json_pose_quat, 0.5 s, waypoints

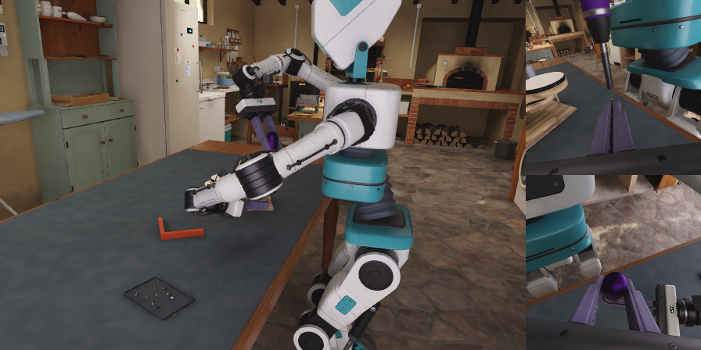R 289 115 1044, -50 33 -80, 55 84 0, 35. L 307 132 856, -54 -80 -27, -83 56 0, 2. Base. Camera -5 1240 1311, 27 -92 -29, -96 -29 4
{"right": {"position": [0.289, 0.115, 1.044], "rotation": [0.305, -0.272, -0.908, -0.091], "gripper": 0.035}, "left": {"position": [0.307, 0.132, 0.856], "rotation": [0.533, 0.376, -0.703, 0.284], "gripper": 0.002}, "base": [0.000, 0.000, 0.000]}

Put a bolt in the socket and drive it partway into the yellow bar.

{"right": {"position": [0.290, 0.115, 1.045], "gripper": 0.025}, "left": {"position": [0.300, 0.121, 0.861], "rotation": [0.532, 0.379, -0.700, 0.288], "gripper": 0.000}}
